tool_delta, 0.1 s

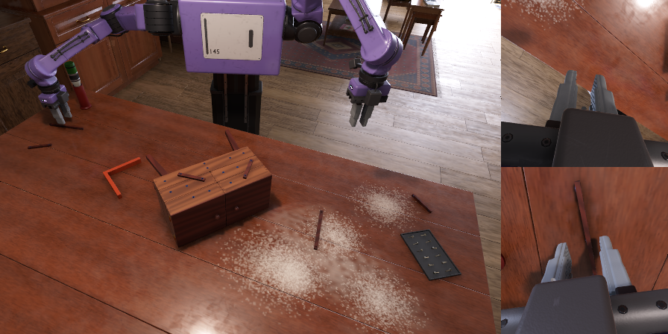R -723 738 1041, 0 100 1, -16 1 -99, 36. L 323 512 741, 0 100 0, -100 0 -9, 20. Base. Camera 785, 2 69 73, 100 -3 0

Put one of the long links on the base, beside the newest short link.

R497515513500500500500 L500500500 B500500500
